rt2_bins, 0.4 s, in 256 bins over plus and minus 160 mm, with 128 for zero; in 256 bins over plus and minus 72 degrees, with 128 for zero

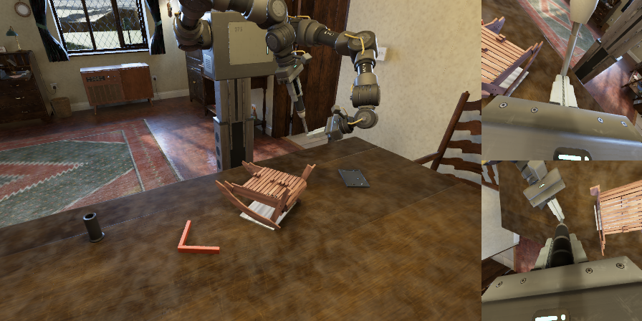R 467 21 403, 5 36 -93, 50 -82 -28, 31. L 483 91 239, -68 -58 -45, -71 67 20, 1. Base. Camera 1287 -552 657, -81 34 -47, 40 92 -2

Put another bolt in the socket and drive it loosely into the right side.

0 128 128 128 128 128 128 255 127 128 128 128 128 128 232 128 128 128
